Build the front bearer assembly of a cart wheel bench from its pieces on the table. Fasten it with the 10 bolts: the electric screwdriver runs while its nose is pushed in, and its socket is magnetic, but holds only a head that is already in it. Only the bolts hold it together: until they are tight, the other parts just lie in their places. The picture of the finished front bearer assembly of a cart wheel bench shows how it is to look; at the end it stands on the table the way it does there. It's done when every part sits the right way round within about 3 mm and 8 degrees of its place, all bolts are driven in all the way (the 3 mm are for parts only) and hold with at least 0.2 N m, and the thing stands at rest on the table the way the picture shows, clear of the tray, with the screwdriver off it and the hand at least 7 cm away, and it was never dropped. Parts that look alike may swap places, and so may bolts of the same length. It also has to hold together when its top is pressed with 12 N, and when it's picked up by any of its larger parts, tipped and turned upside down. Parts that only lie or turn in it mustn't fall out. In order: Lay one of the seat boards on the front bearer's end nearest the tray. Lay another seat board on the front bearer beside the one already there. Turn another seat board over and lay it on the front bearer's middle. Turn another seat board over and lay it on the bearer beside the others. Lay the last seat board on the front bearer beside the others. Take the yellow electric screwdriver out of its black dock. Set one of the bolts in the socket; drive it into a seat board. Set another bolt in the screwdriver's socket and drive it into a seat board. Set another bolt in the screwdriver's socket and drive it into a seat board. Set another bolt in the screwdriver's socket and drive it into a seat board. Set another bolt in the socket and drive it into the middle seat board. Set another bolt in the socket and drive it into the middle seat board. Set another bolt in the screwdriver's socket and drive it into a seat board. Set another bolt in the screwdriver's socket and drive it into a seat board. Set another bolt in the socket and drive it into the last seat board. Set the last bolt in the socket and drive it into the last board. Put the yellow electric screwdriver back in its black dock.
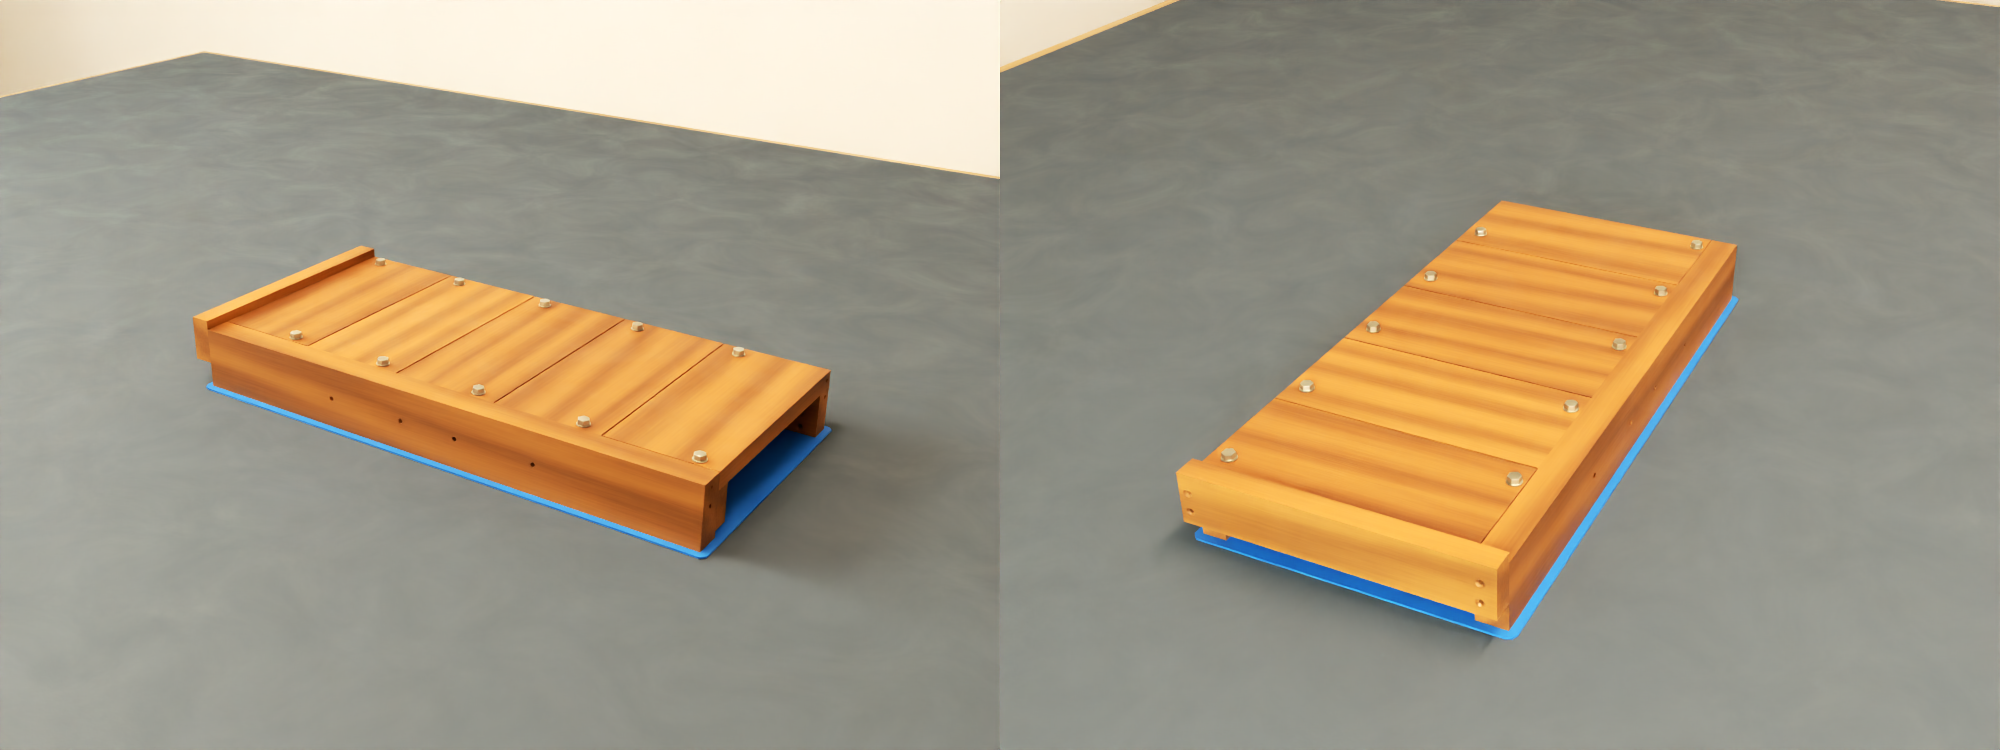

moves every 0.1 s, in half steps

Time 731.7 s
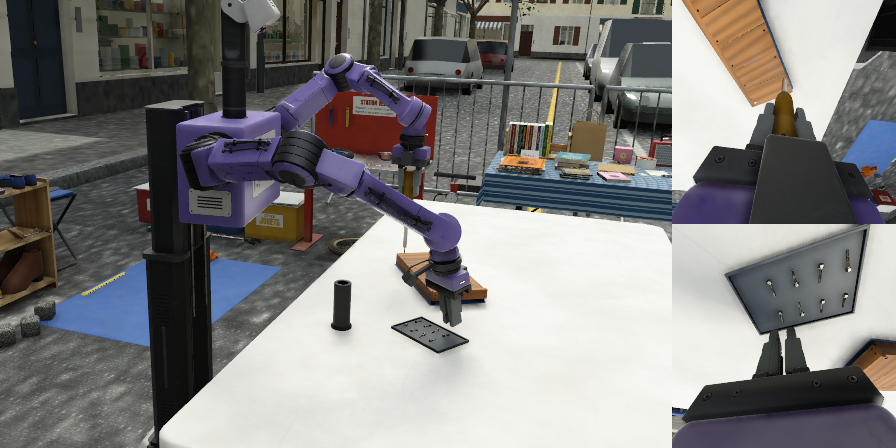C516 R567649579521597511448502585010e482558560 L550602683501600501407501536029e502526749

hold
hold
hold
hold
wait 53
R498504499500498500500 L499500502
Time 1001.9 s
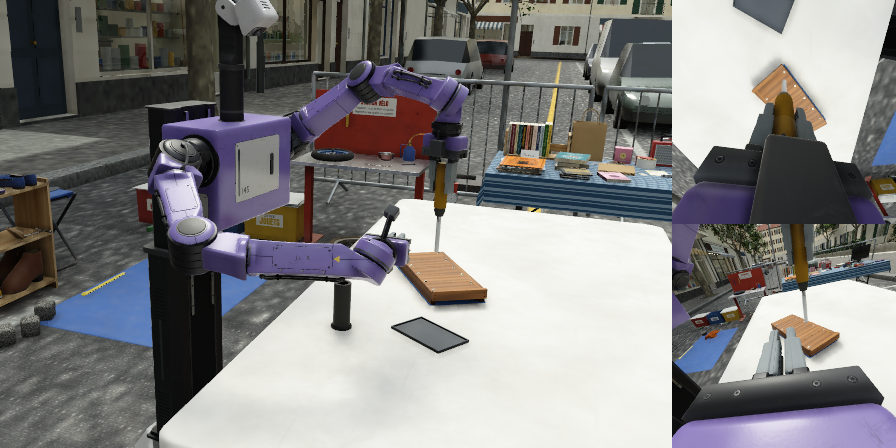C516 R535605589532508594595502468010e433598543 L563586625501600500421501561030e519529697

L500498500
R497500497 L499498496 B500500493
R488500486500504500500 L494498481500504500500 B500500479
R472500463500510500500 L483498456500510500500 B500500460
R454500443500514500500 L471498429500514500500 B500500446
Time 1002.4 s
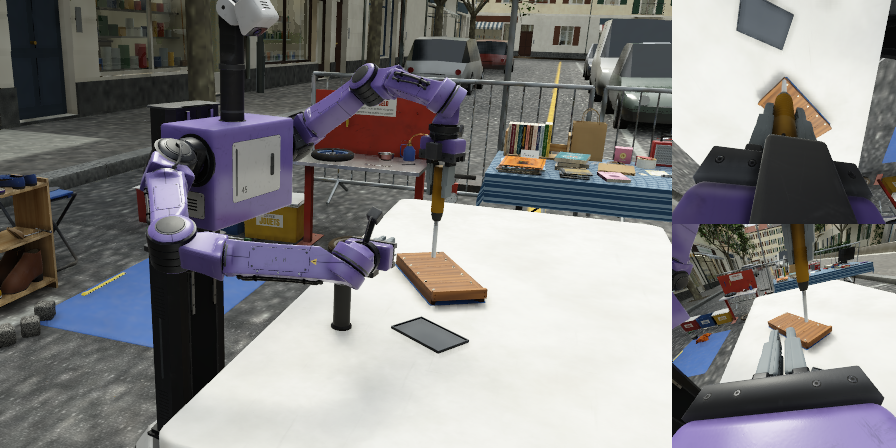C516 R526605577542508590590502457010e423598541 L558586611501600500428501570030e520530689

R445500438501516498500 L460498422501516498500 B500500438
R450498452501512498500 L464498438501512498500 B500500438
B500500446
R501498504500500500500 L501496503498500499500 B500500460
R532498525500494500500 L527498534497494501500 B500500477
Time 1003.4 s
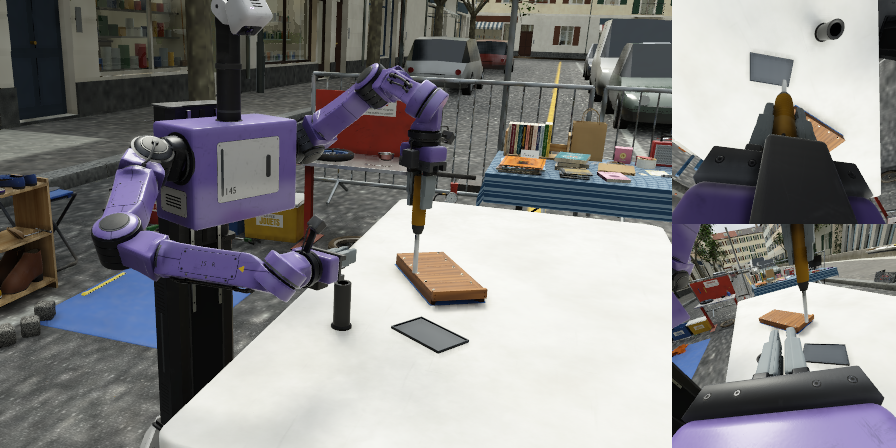C516 R508605561557508582582502443010e397597544 L545586588501600499441501581030e523529669

hold
hold
hold
hold
hold
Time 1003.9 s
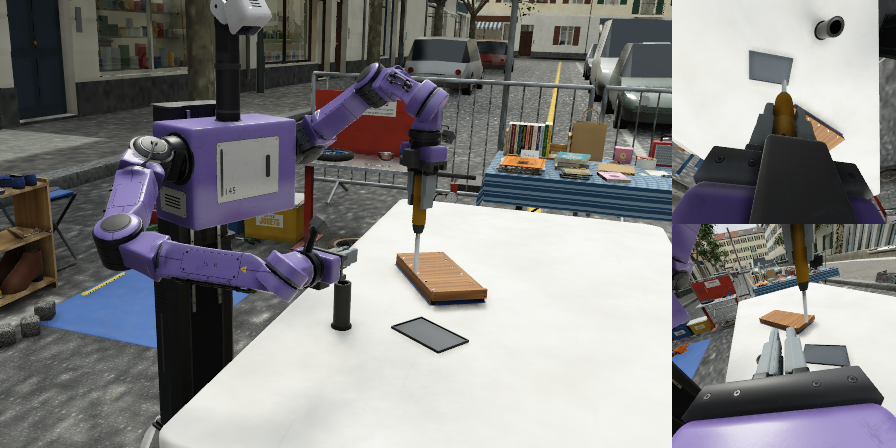C516 R509605561557507582582502443010e398598544 L545586588502600500441501581030e523529670

hold
hold
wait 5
L496498501
L485496501
L466494501
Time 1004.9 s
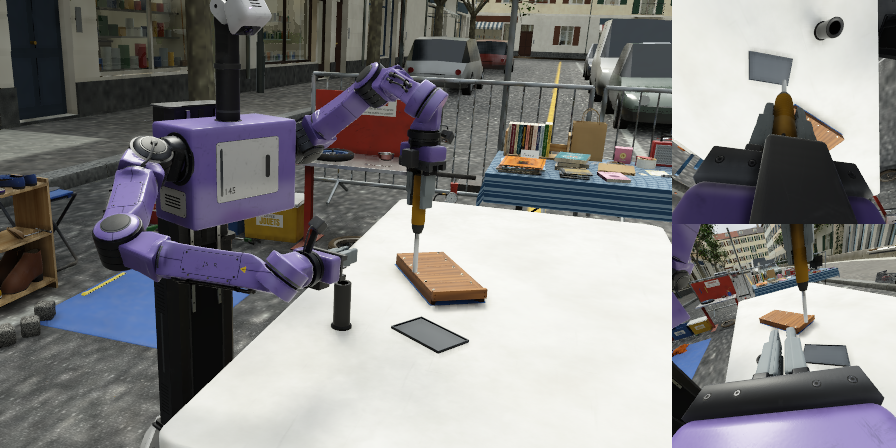C516 R509605561557507582582502443010e398598544 L545586588502600500441501581030e523529670

L441492500
L418490500
L398488498
L389490497
L390492495
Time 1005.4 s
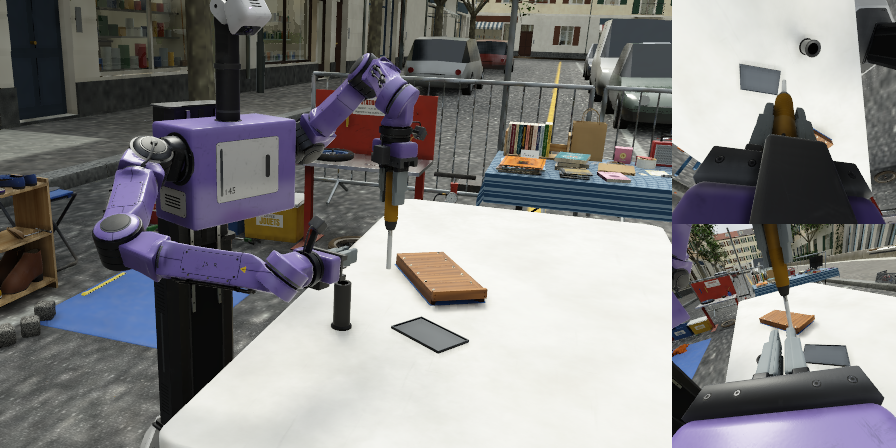C516 R508605561557507582582502443010e398598544 L528584588502600500441502581030e518523672

L402496497
L416502500
L430508502
L443512500e489494496
L456514500
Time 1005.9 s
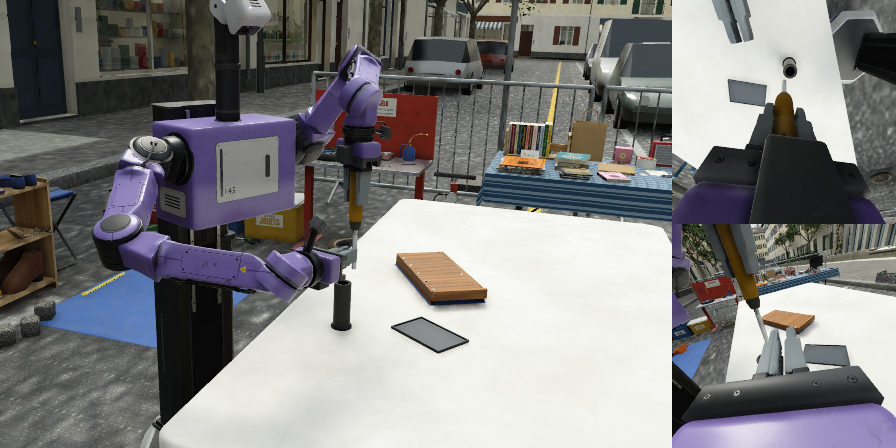C516 R508605561557507582582502443010e398598544 L510585588502600500441501581030e512519671

L468510500
L479506499
L489502501
hold
hold
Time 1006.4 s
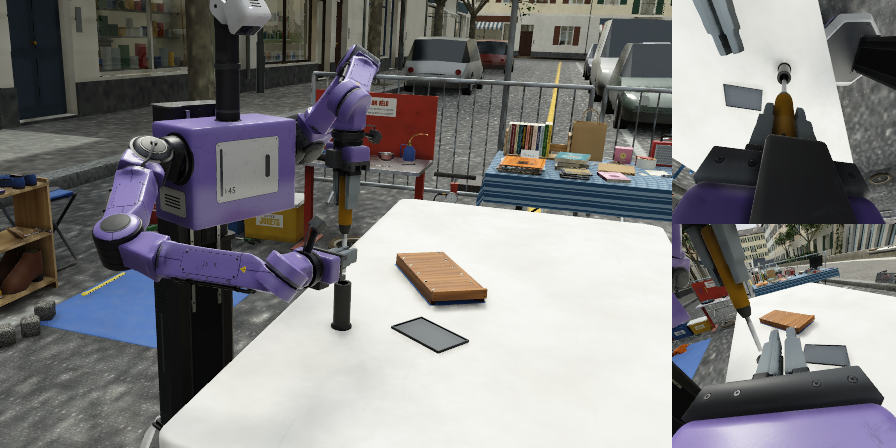C516 R508605561557507582582502443010e398598544 L505587588502600500441501581030e512518670

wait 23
L500502500
L500506500
L498516499
L499526497
L499536497
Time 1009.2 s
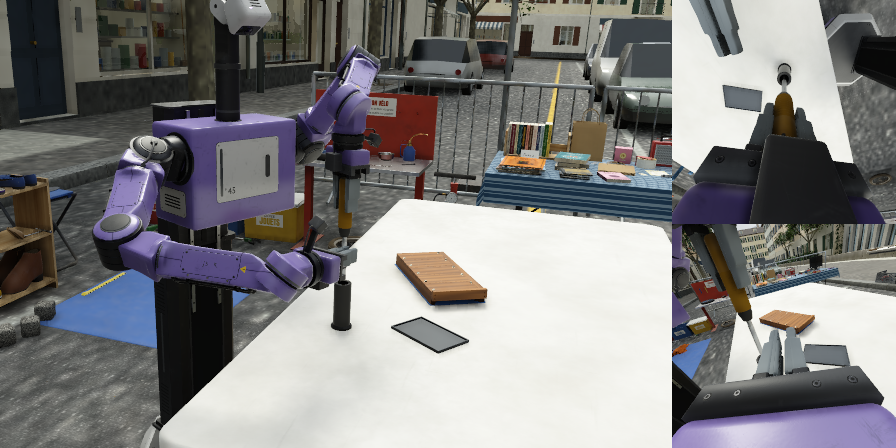C516 R508605561557507582582502443010e398598544 L505590587502600500441501581030e512519670

L499544497
L496550499
L498554499
L499560502
L503564503
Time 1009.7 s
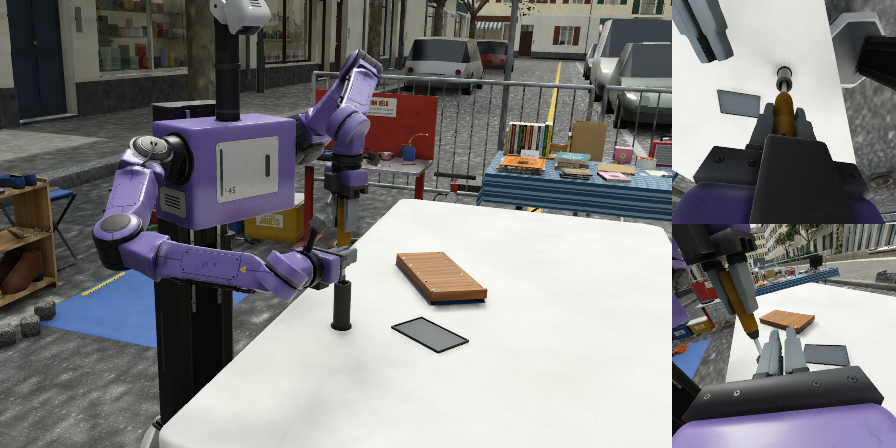C516 R508605561557507582582502443010e398598544 L505601587502600500441501581030e513522667

L501564503
L499562502
L499556502
L499548502e511520487
L499536502
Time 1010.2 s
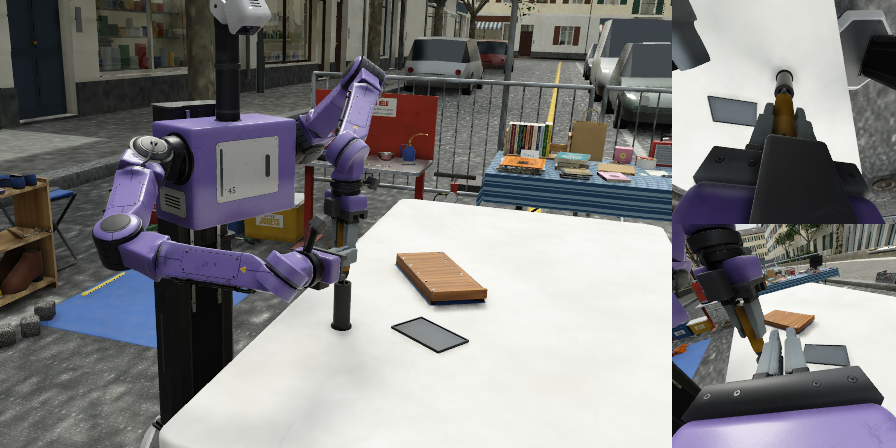C516 R508605561557507582582502443010e398598544 L505614587502600500441501581030e515526664

L500524500
L500514500
L500508500
hold
hold
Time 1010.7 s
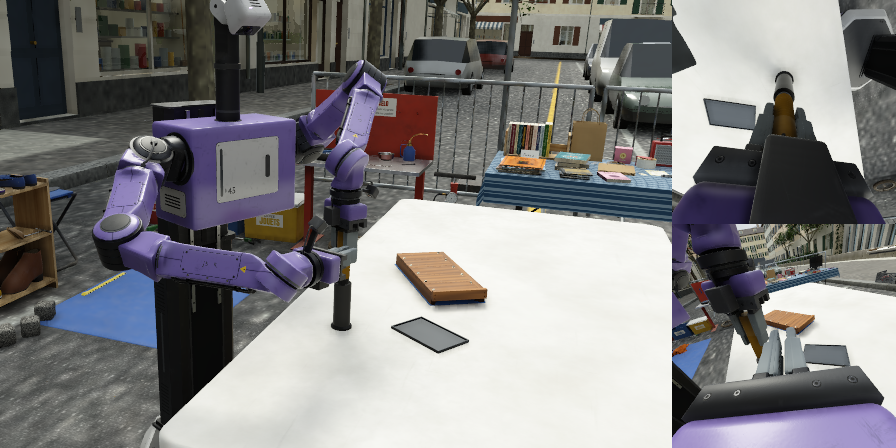C516 R508605561557507582582502443010e398598544 L505618587502600500441501581030e516527662

hold
hold
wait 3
L500500500500500500532
hold
hold
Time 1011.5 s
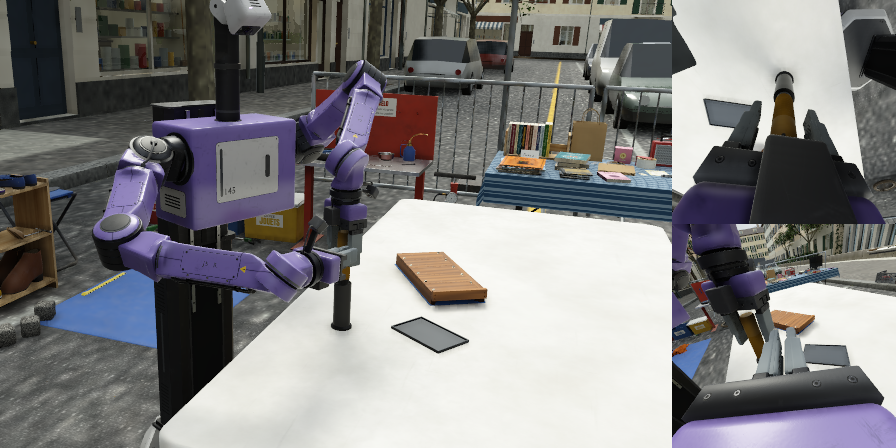C516 R508605561557507582582502443010e398598544 L505618587502600500441501581062e516527662

hold
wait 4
L500496500
L500486500
L500468500
L502448501
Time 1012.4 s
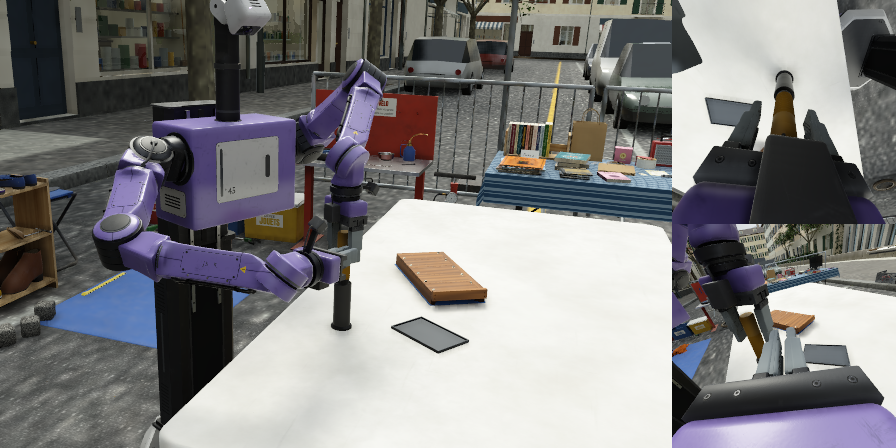C516 R508605561557507582582502443010e398598544 L506615587502600500441501581062e515527663

L502428501
L502414501
L500408500
L500410500
L498422499
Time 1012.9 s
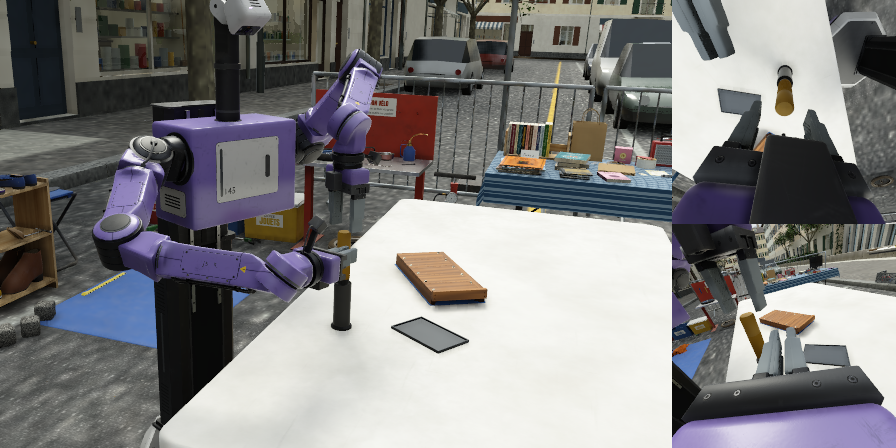C516 R508605561557507582582502443010e398598544 L506597587502600500441501581062e513521668

L500442500
L500464500
L500482500
hold
hold
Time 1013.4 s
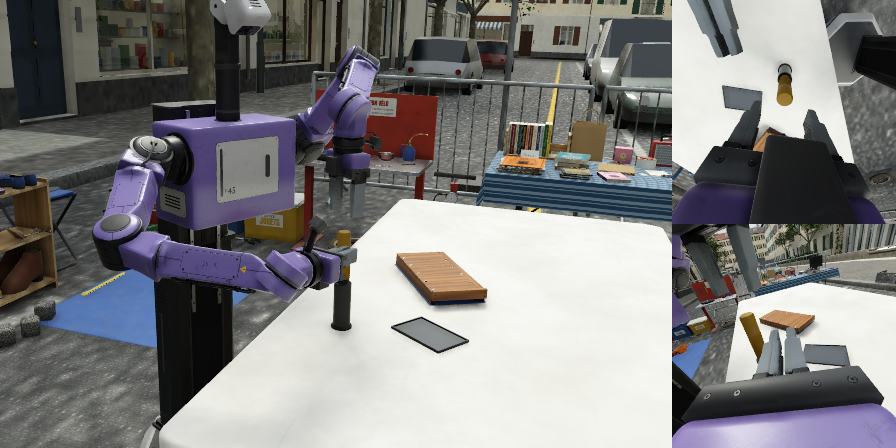C516 R508605561557507582582502443010e398598544 L506591587502600500441501581062e511519669

L500500500
hold
hold
hold
hold
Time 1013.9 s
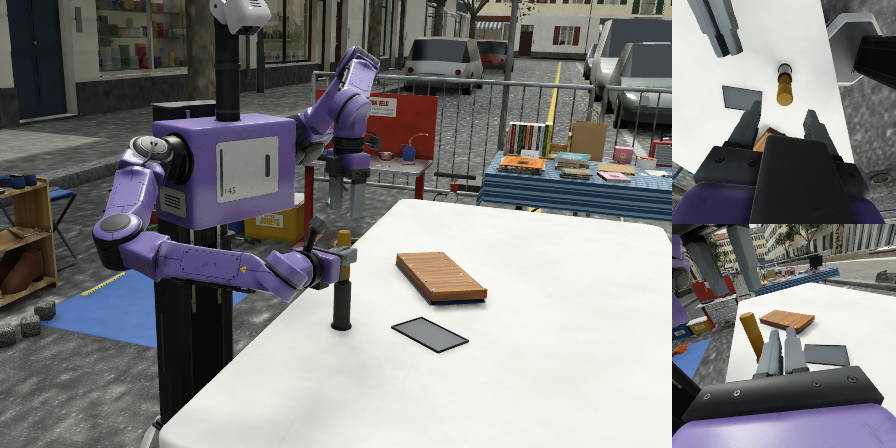C516 R508605561557507582582502443010e398598544 L506591587502600500441501581062e511519669

hold
hold
hold
hold
hold
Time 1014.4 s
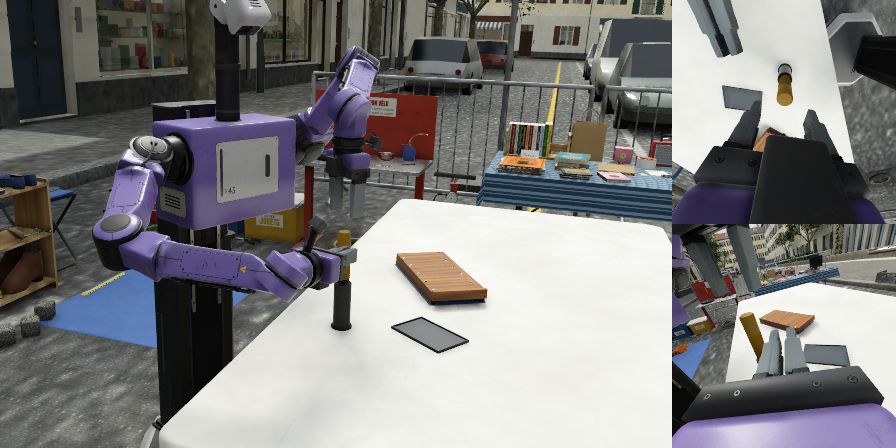C516 R508605561557507582582502443010e398598544 L506591587502600500441501581062e511519669

done
